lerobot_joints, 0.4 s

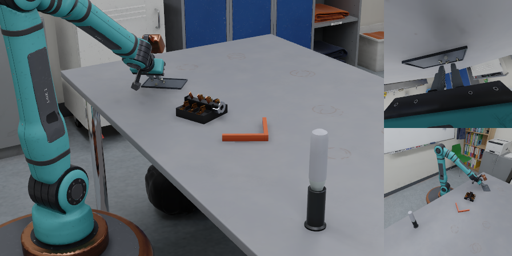R joints 4 -10 138 84 16 -96, 632 21 41, 76 22 -61, -27 96 1, 16. Base. Camera -1161 -1178 764, 79 47 -40, 49 -87 -3
{"j1.pos": 3.8, "j2.pos": -10.4, "j3.pos": 137.6, "j4.pos": 83.8, "j5.pos": 15.9, "j6.pos": -96.0, "grip.pos": 14, "forward.pos": 0.0, "left.pos": 0.0, "turn_left.pos": 0.0}

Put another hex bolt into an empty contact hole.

{"j1.pos": 3.6, "j2.pos": -9.1, "j3.pos": 138.9, "j4.pos": 93.7, "j5.pos": 15.4, "j6.pos": -106.4, "grip.pos": 14, "forward.pos": 0.0, "left.pos": 0.0, "turn_left.pos": 0.0}
